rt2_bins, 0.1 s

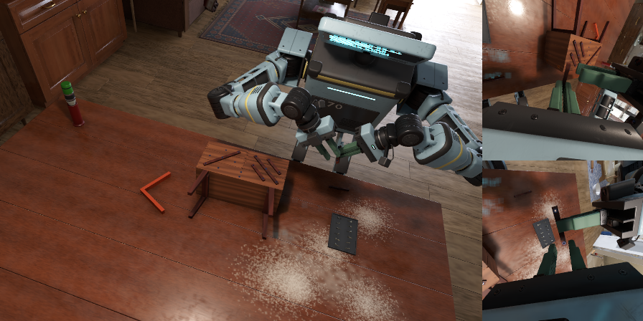R 467 -22 301, 0 70 -71, 0 71 70, 24. L 432 7 285, 0 -70 -71, 0 -71 70, 5. Base. Camera 1270 -135 1019, -67 -14 -73, -30 95 9

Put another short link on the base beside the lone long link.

0 128 131 126 128 128 129 200 128 128 128 128 128 128 254 128 128 128
